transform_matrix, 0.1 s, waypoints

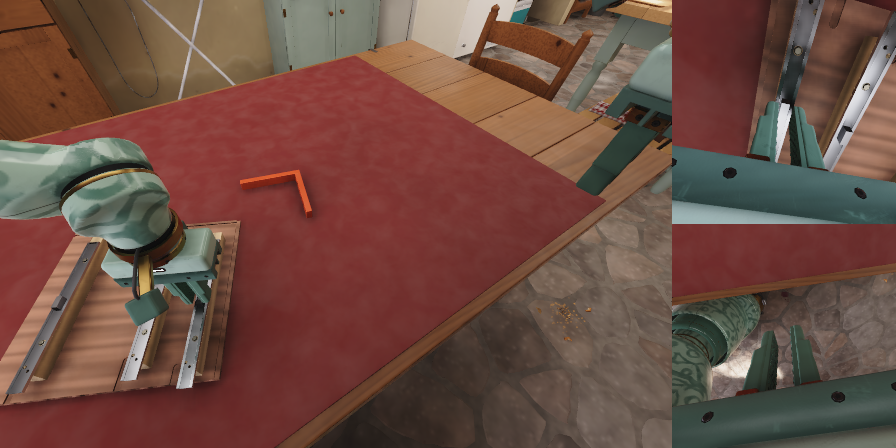R 401 -298 1017, -1 0 -100, 50 -87 -1, 14. L 436 166 817, 0 0 -100, 3 100 0, 13. Base. Head -8 50. Camera 218 -10 1206, 64 -9 -77, -13 -99 0
right matrix: 0.869 0.495 -0.006 0.401 0.495 -0.869 0.003 -0.298 -0.004 -0.005 -1.000 1.017; gripper: 0.014
left matrix: -1.000 0.027 0.001 0.436 0.027 1.000 0.001 0.166 0.000 0.001 -1.000 0.817; gripper: 0.013
base: 0.000 0.000 0.000
head: -0.133 0.874

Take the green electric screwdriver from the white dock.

right matrix: 0.871 0.492 -0.006 0.401 0.492 -0.871 0.007 -0.285 -0.002 -0.009 -1.000 1.017
left matrix: -1.000 0.018 -0.008 0.435 0.018 1.000 -0.002 0.166 0.008 -0.002 -1.000 0.841
base: 0.000 -0.001 0.000
head: -0.131 0.874
